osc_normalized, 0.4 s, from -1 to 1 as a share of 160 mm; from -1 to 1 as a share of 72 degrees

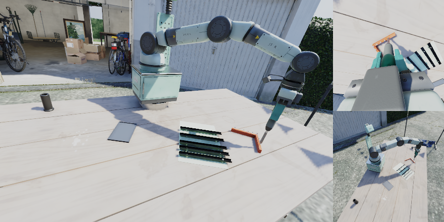R 573 318 183, 0 -1 -100, 44 -90 1, 34. Camera 861 -373 451, -77 43 -47, 43 90 11

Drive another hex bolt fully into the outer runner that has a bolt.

[0.000, 0.000, -0.014, 0.000, 0.000, 0.000, 0.99]
